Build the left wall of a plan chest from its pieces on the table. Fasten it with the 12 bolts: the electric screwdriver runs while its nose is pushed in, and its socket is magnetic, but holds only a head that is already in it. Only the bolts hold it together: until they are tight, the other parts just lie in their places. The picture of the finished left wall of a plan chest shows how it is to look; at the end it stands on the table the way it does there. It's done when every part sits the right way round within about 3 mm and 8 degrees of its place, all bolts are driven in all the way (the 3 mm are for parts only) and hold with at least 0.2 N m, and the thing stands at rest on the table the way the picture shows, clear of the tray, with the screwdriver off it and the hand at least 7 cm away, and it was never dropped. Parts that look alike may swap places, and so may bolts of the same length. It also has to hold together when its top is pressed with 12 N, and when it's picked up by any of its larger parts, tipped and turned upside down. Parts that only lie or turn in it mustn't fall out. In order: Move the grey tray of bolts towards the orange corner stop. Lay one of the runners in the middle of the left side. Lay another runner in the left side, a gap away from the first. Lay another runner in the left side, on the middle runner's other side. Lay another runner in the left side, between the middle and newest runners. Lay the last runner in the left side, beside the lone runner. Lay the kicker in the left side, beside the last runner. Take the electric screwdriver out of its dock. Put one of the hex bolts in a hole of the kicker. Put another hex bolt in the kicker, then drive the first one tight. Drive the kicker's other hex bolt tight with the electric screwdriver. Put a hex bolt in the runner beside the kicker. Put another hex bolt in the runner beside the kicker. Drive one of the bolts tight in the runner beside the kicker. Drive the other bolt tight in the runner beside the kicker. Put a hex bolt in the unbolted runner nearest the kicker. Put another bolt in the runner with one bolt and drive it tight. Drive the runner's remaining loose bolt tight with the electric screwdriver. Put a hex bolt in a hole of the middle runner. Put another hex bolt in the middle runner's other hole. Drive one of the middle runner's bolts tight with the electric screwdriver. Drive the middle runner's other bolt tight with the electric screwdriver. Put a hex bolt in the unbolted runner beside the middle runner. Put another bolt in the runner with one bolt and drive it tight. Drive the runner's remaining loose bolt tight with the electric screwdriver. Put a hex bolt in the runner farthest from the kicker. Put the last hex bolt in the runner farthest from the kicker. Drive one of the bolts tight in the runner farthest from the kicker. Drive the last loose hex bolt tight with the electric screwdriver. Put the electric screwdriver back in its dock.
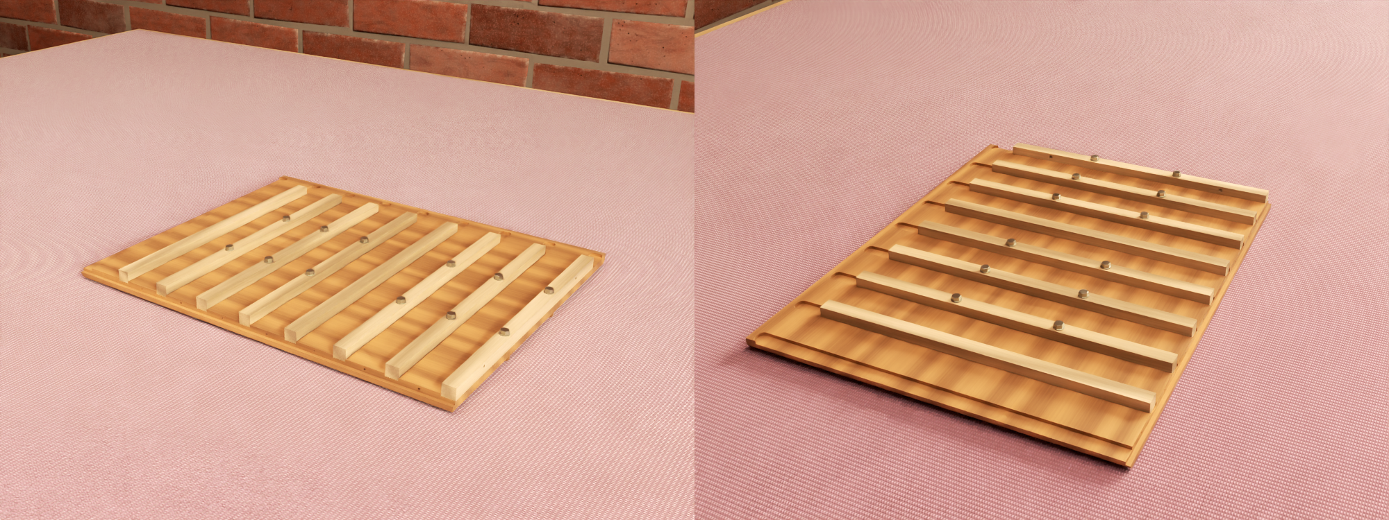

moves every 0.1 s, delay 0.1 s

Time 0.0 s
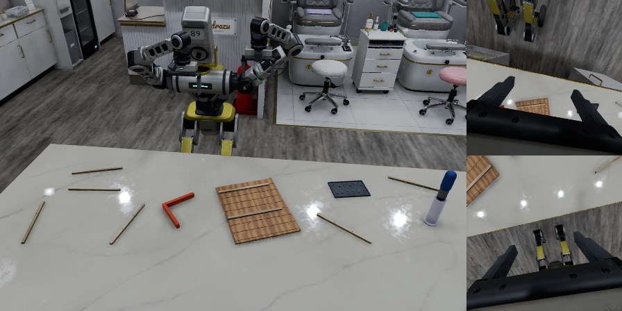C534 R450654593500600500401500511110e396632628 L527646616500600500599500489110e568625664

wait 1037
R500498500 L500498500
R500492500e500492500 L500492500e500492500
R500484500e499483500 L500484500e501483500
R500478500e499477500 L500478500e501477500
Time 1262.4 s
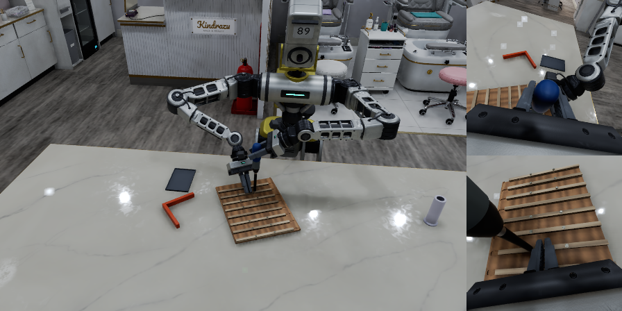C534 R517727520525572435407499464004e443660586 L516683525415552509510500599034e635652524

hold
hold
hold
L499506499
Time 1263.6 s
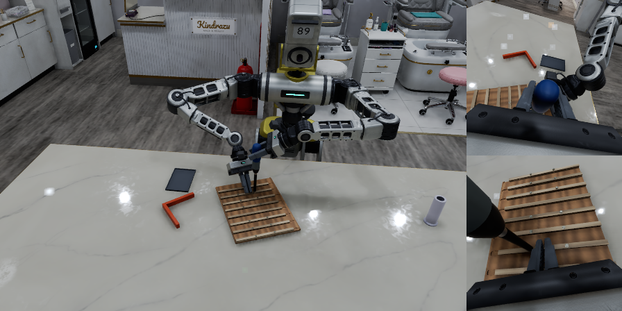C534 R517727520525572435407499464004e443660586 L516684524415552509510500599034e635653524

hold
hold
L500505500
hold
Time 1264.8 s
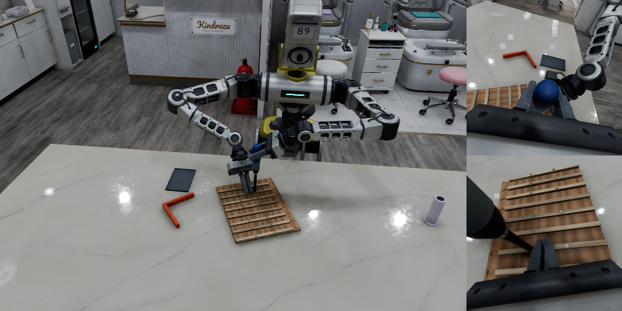C534 R517727520525572435407499464004e443660586 L516684524415553509510500599034e635653524

L500505500
hold
hold
hold
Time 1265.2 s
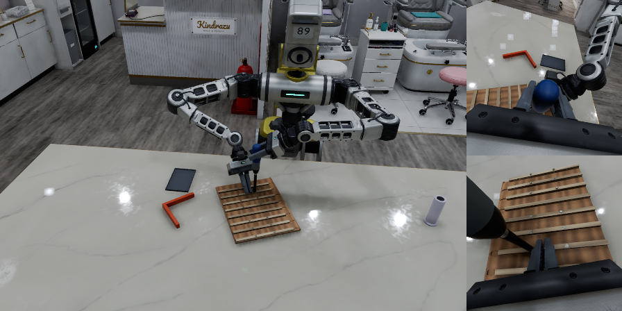C534 R517727520525572435407499464004e443660586 L516684524415552509510500599034e635653524

hold
L499506500
hold
L500505499
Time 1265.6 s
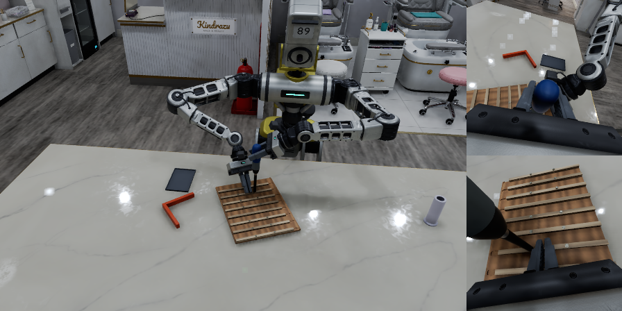C534 R517727520525572435407499464004e443660586 L516684525415553509510500599034e635653524

hold
hold
hold
hold
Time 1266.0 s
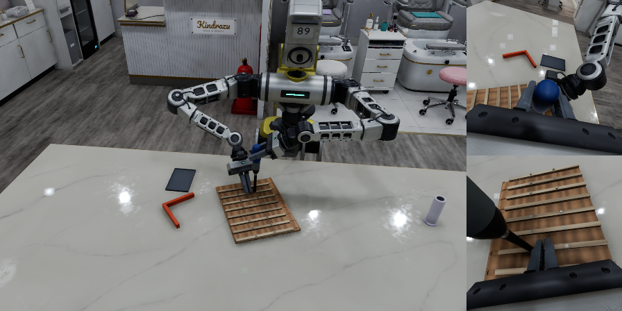C534 R517727520525572435407500464004e443660586 L516684524415552509511500599034e635653524

hold
hold
hold
L499505500500501500500
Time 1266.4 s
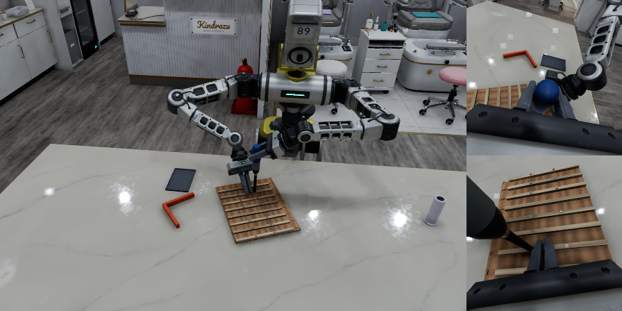C534 R517727520525572435407500464004e443660586 L516684524415552509510500599034e635653524

hold
hold
hold
hold
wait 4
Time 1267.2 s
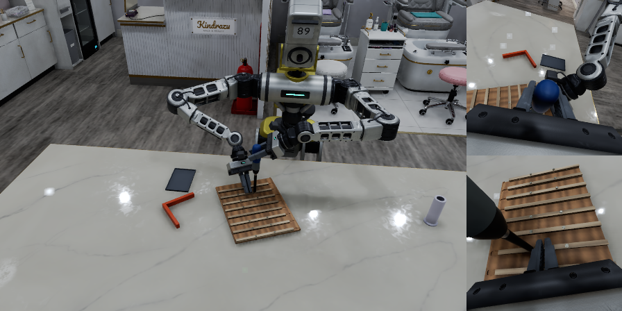C534 R517727520525572435407499464004e443660586 L516685524415552509511500599034e635653524

hold
hold
hold
hold
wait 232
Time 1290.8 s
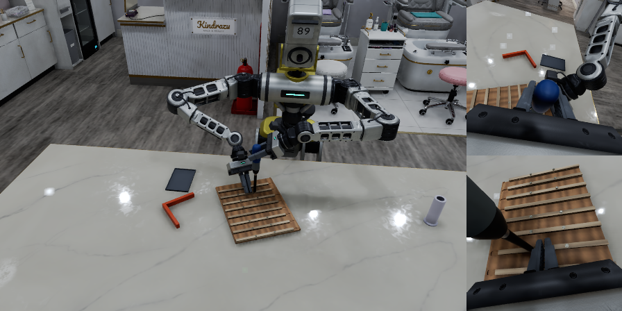C534 R517727520525572435407499464004e443660586 L516685524415552509511500599034e635653524

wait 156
L500504499
L500503500
L499499500
L499494499
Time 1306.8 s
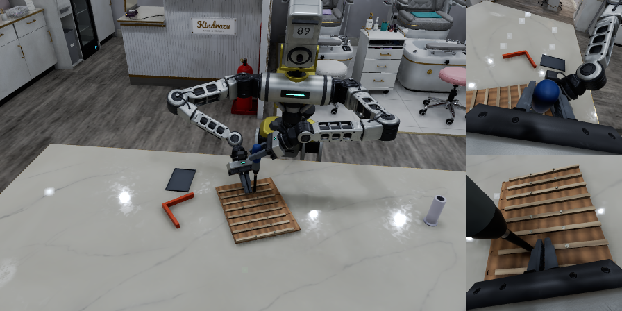C534 R517727520525572435407499464004e443660586 L516684524415552509511500599034e635653524

L500486500
L500474501
R499503500 L504469499
R498500500 L510469496500499500500
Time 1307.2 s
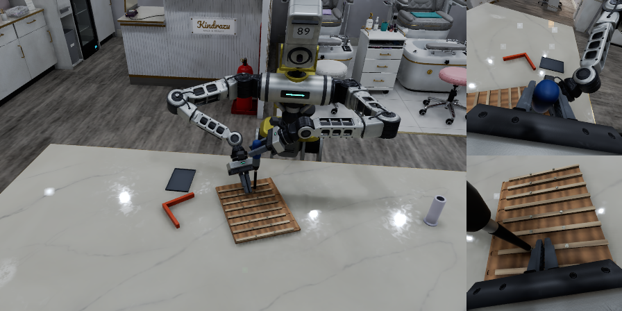C534 R517727520525572435407500464004e443660586 L516677525415552509511500599034e635649525

R496494499 L518471492500498500500
R494485498 L525475491500497500500
R490476496 L533481488500496500500
R485471494 L540486485500495499500
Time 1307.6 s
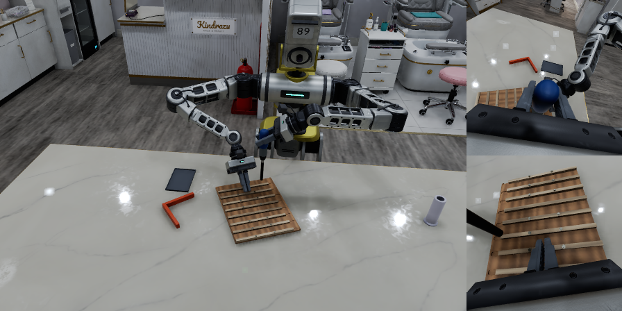C534 R514722519525572436407500464004e442656589 L525665521415553506507500600034e645645527

R479467493 L543489484500495499500e537497515
R475465492500500500536 L545489484500495500500
R476468493 L545490484500495500500
R480472494 L545492485500495499500
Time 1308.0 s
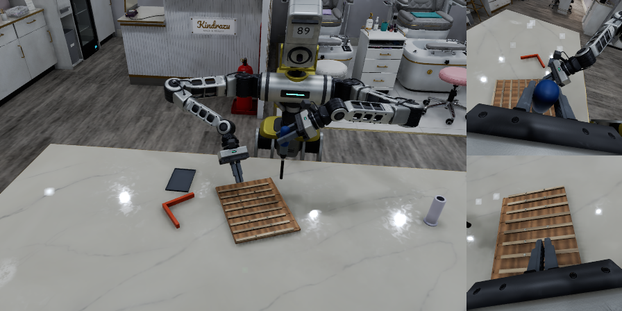C534 R505708516525572436407500464018e439650599 L545660514415553499499500600034e661645535

R486480495 L545494485500495499500
R491487497 L545495485500495499500
R495494499 L546496485500495500500
L547495486500495500500
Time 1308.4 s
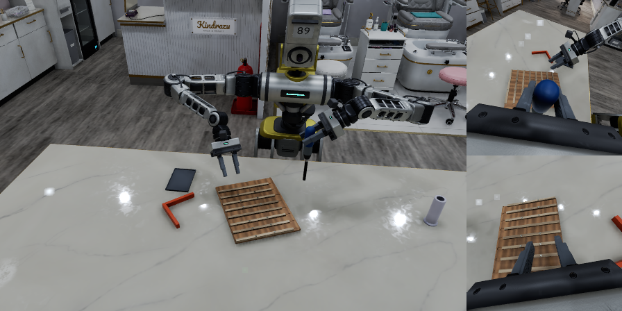C534 R499700514525573436407500464040e438649603 L565657508416554493491500600034e674648545

L546494487500495500500
L545493488500494499500
L545495488500494499500
L545496489500495500500
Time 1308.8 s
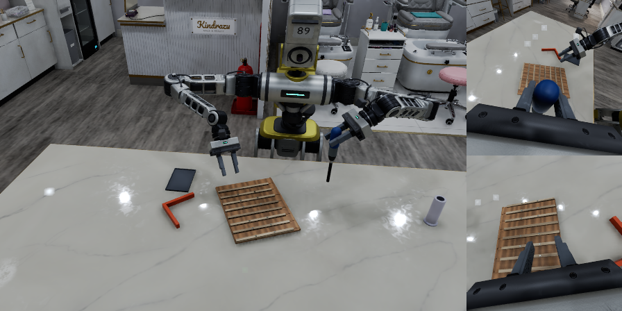C534 R499700514525573436407500464040e438649603 L585655502417555486483500599034e683649556

L545497488500495500500
L546497488500495500500
L547497489500495500500
L549496490500494500500
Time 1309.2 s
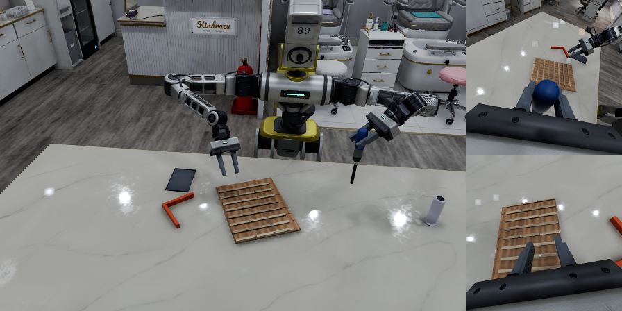C534 R499700515525573436407500464040e438649603 L605654498419554479475500597034e689650565

L549495490500494500500
L548496490500495500500
L548498490500495500500
L548499489500494500500
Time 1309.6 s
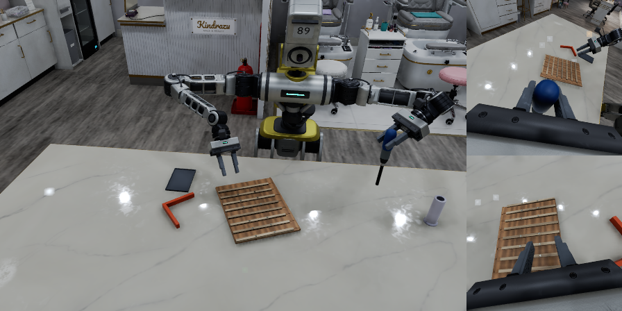C534 R499700515525573436407500464040e438649603 L627652493420554473468500595034e692651572

L548498489500494500500
L548497490500495501500
L548497492499495501500
L547498492499495500500
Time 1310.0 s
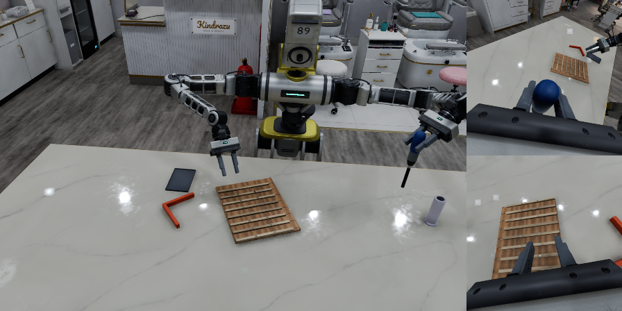C534 R499700515525573436407500464040e438649603 L648651489422553466460499592034e692651574

L546498493500494500500
L544497494500495500500e498495496
L539499495500496500500
L531503496500496500500
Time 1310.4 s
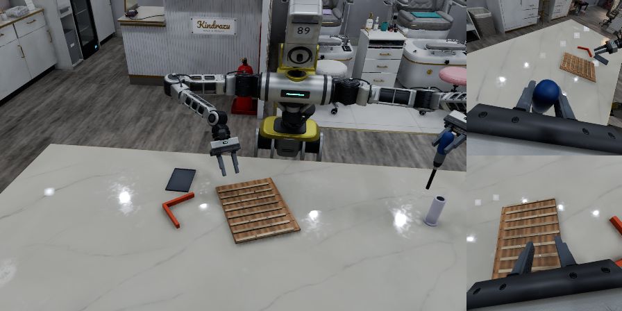C534 R499699514525572436407500464040e438648603 L669650486425553460453500588034e692649572

R500501500 L522506496500497500500
L514507497500498500500
L508508498
L503508499
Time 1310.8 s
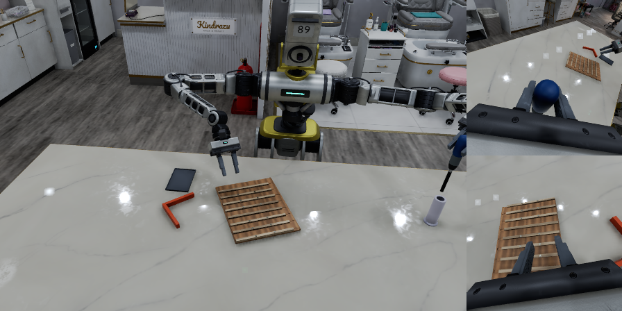C534 R499700514525573436407500464040e438648603 L677653485426552457450500587034e691650571

L501506500
L500504500
hold
hold
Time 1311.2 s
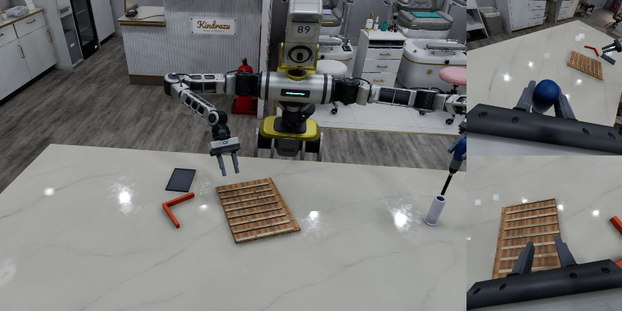C534 R499700514525573436407500464040e438648603 L678656485426552457450500586034e691650571

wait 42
L500500500
L500501499
L500504499
L500508500
